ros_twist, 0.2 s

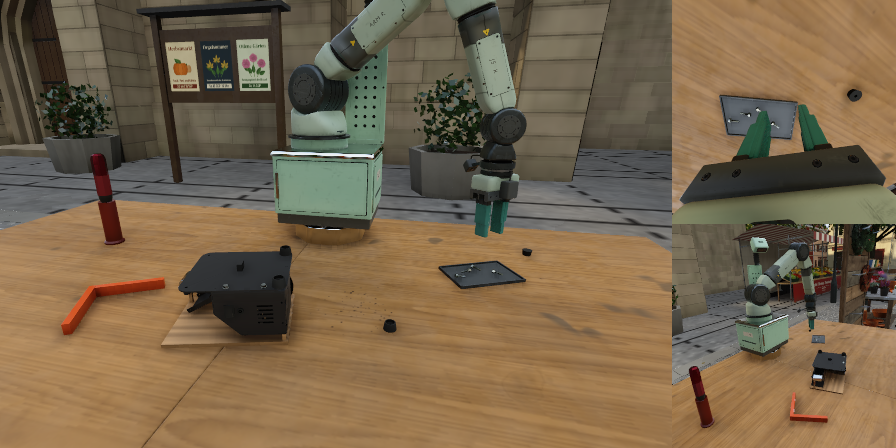R 115 395 83, 2 2 -100, -66 75 0, 40. Camera 934 229 353, -92 -21 -32, -22 97 0

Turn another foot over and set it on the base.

twist: {linear: {x: -0.132, y: 0.182, z: -0.027}, angular: {x: 0.33, y: -0.43, z: -0.47}}
gripper: {position: 0.040}
